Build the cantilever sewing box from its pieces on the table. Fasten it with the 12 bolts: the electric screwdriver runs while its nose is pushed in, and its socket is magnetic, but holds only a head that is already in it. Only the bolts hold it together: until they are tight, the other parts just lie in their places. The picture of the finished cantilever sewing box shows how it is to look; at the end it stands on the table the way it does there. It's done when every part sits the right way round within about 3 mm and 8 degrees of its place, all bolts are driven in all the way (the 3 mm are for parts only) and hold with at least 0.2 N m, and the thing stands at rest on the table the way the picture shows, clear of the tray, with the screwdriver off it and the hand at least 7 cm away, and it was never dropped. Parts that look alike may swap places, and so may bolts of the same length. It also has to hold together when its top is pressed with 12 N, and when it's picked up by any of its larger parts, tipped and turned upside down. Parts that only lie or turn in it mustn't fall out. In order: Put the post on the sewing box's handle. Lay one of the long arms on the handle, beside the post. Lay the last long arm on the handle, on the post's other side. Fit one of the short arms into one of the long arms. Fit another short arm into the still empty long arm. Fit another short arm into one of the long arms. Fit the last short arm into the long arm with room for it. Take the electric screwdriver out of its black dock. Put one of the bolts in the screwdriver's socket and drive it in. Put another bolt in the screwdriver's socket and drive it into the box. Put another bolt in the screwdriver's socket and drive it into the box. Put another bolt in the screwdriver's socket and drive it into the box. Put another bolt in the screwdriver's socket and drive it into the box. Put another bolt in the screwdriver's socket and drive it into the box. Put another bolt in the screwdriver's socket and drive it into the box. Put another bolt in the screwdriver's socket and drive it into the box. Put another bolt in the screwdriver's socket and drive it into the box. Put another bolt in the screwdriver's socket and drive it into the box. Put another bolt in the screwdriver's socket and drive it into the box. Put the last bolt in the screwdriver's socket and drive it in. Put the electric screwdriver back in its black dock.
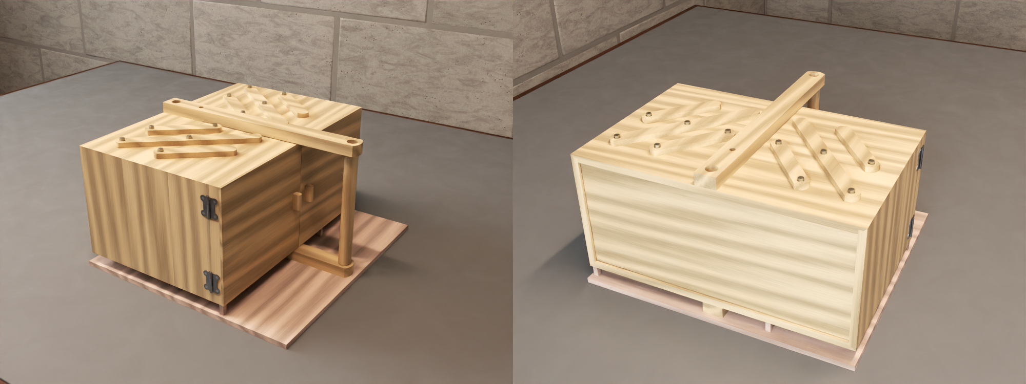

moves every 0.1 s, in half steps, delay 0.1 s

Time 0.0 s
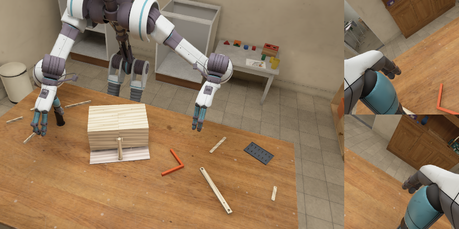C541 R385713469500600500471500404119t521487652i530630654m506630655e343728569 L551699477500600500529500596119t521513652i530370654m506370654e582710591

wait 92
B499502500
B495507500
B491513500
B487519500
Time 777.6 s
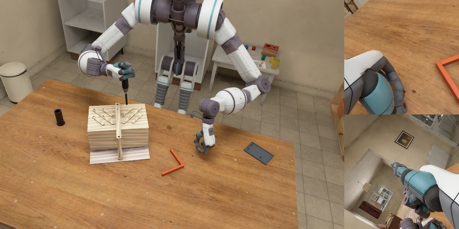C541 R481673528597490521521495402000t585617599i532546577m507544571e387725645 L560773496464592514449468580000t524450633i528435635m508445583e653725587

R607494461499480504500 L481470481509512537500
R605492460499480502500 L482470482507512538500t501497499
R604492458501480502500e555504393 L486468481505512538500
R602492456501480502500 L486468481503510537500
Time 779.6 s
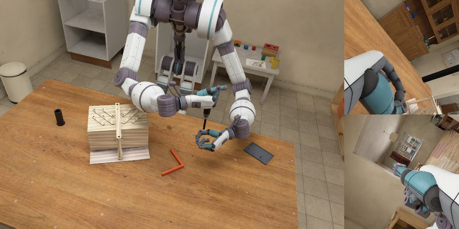C541 R569672497565490576576496435000t584617599i532546577m507544571e456715565 L552738483403503522521476595000t524450633i528435635m508445583e637744607

L511484496483488532500
L514484498483488532500
L513486500484488530500
L511484501485488527500
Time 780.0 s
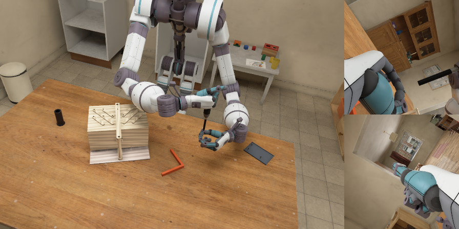C541 R569671497565490575575496434000t585617599i532546577m507544571e456716565 L555734482403483515516493598000t524450633i528435635m508445583e622753613

L508482500488490522500
L506482500491492517500
L502484501
L501488502497498505500
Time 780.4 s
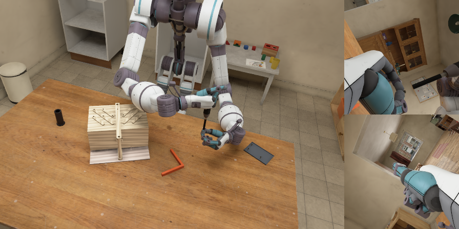C541 R569671497565490575575496434000t585617599i532546577m507544571e456716565 L557730482405470510510502599000t524450633i528435635m508445583e609758616

hold
hold
L500498500
hold
hold
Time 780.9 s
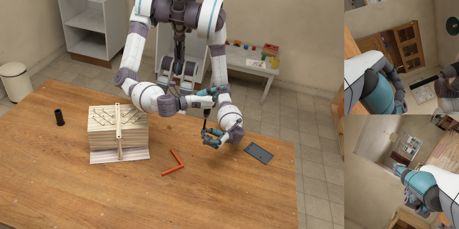C541 R569672497565490575575496434000t585617599i532546577m507544571e456716565 L557729482405469510509503600000t524450633i528435635m508445583e608759616

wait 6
R499506502
R495516504497500503500
R493518504
R496510501
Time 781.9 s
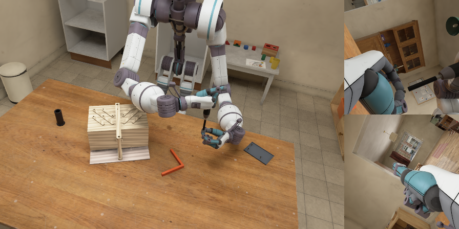C541 R569673498565491575575496434000t584617599i532546577m507544571e456716566 L557729482405469510509503600000t524450633i528435635m508445583e608759616

R501506502
hold
R502500501
R505498503
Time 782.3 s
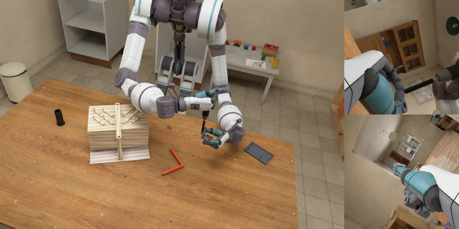C541 R568675498565491575575496434000t585617599i532546577m507544571e455717566 L557729482405469510509503600000t524450633i528435635m508445583e608759616

R505498503e496498499
R507500504
hold
R502498501500500500500
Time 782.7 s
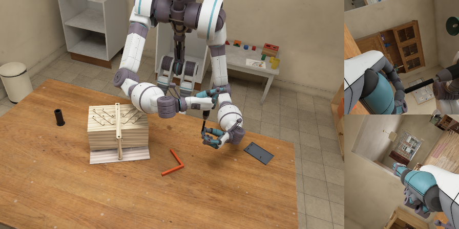C541 R569675498565492575575496434000t585617599i532546577m507544571e455717566 L557729482405469510509503600000t524450633i528435635m508445583e608759616

L498498501
hold
hold
hold
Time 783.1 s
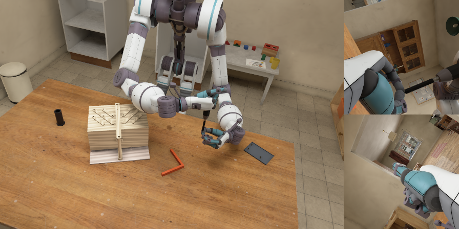C541 R570675498565492575575497434000t585617599i532546577m507544571e455717566 L557728482405469510509503600000t524450633i528435635m508445583e608759616

L500500500501500498500
L502500501507500489500
R498500501 L503498503511500482500
L505498503514500477500
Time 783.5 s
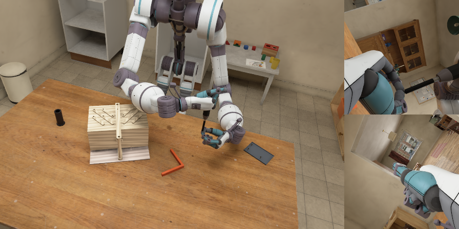C541 R570675498565492575575497434000t585617599i532546577m507544571e455717566 L557729482405471510510501600000t524450633i528435635m508445583e610758616

R500500500500504500500 L505496503512500478500
R505500496500518500500 L502496501511500482500
R510500493500532500500 L502498501507500488500
R514500490498540501500e466530533 L501498502504500493500
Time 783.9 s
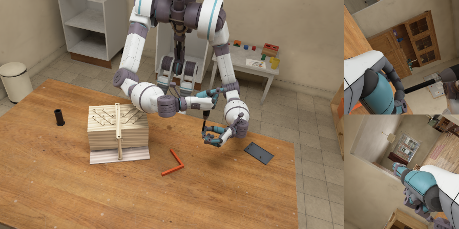C541 R570675498569491572572497431000t585617599i532546577m507544571e454718567 L558729482401485508509491599000t524450633i528435635m508445583e623753617

R514500490499542498500
R513498488499542498500
R513500488500538500500e463510522
R508498491500524500500
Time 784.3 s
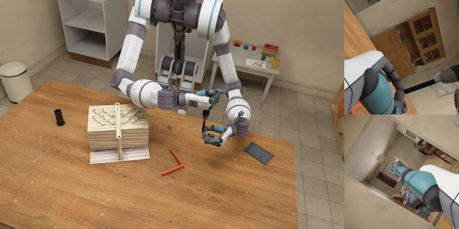C541 R574675494586491550550496414000t584617599i532546577m507544571e448724574 L558729482401488507509488599000t524450633i528435635m508445583e626752617

R502498499
hold
R500498500498502501500
hold
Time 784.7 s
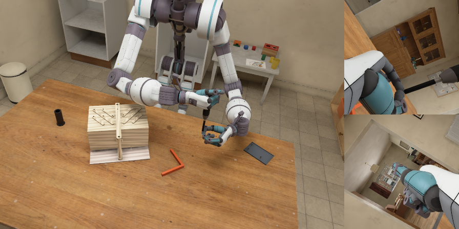C541 R575675493591491541541497409000t584617599i532546577m507544571e444724575 L558729482401488507509489599000t524450633i528435635m508445583e626752617

hold
R501500502500500500500
hold
R502500499500504500500
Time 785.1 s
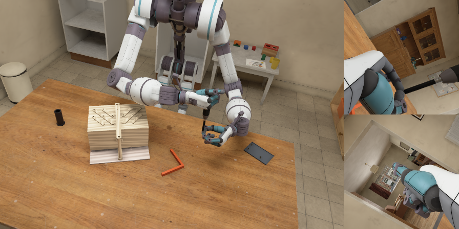C541 R575675493591491541540496409000t584617599i532546577m507544571e445724575 L558729482401488507509489599000t524450633i528435635m508445583e626752617

R508500491501518502500
R510502486501530502500 L498498501499500498500
R509502487500532500500 L498498501
R505500490500528500500
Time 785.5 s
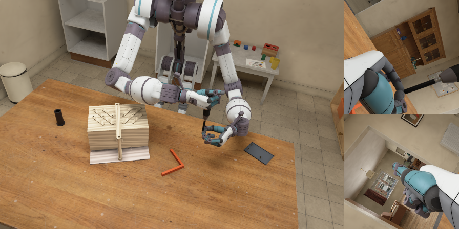C541 R576675491595492530530497405000t584617599i532546577m507544571e441723575 L558729482401488507509489599000t524450633i528435635m508445583e626752617

R506500492499526498500
R505498490498526499500
R505502490500528500500
R504498486500530500500
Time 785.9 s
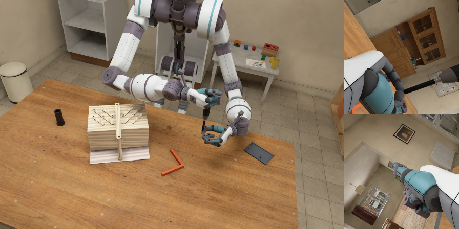C541 R577675488599492512512496401000t584617599i532546577m507544571e440724577 L558729482401489507509489599000t523450633i528435635m508445583e626752617

R504500484499536498500e635596578
R502500480499540498500e634580576
R500502479502544499500e628562570
R500500479500544500500e619544560 L500498500
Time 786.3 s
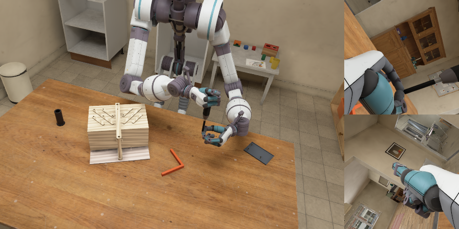C541 R578675484599491489489495401000t584617599i532546577m507544571e463741590 L558729482401489508509489599000t523450633i528435635m508445583e627752617

R497500478500544500500e616532557
R499500482500538500500e593520543
R501498496500510500500e489494491 L500498500501500498500
R502500508500484500500e390466442 L500500500
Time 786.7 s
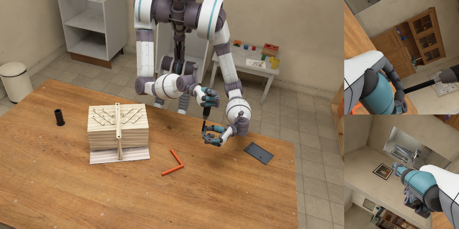C541 R577675478592491462461496408000t584617599i532546577m507544571e483748600 L558729482401488508509489599000t524450633i528435635m508445583e627752617

R495500504502480499500e387460438 L498498499503500495500
R493502496e436474463 L496502499503500495500
R501498498e468484478 L502500501503500495500
R504492501e478486484 L505496503501500496500
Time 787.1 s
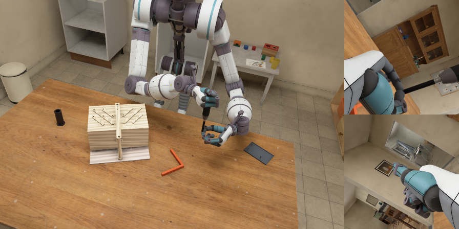C541 R576675479595491470469497405000t584617599i532546577m507544571e466742591 L557729482401491507509487599000t524450633i528435635m508445583e629750616

R502488501e480484483
R498486501e480484481 L498502501
R496478499e478480477
R498474501e480478475
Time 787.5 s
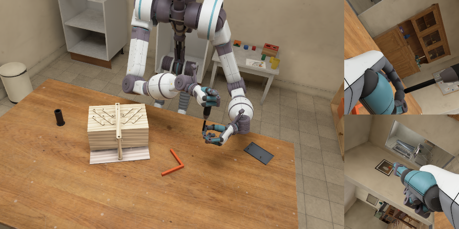C541 R577674479595491470470497405000t584617599i532546577m507544571e463740588 L558729482401493507508486599000t524450633i528435635m508445583e631749616

R500482500 Li500502499
Lt500497499i500503499m500500499
Lt500497498m500499498
Lt500496498m500499497
